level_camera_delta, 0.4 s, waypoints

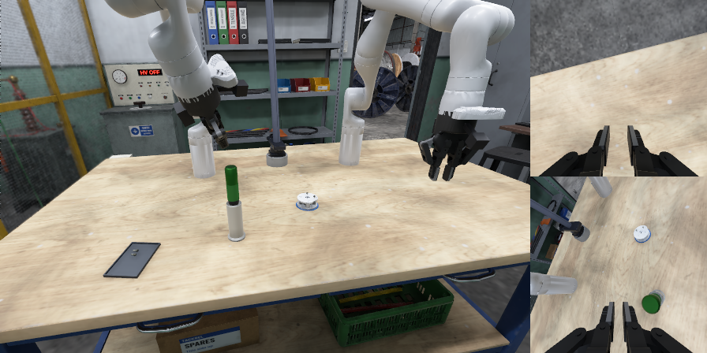R -109 146 563, 16 82 55, 43 44 -79, 11. L 433 244 567, 0 100 0, -100 0 8, 24. Camera 415, -1 40 92, 100 2 0

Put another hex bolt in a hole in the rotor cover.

R398579459475538527500 L500500500
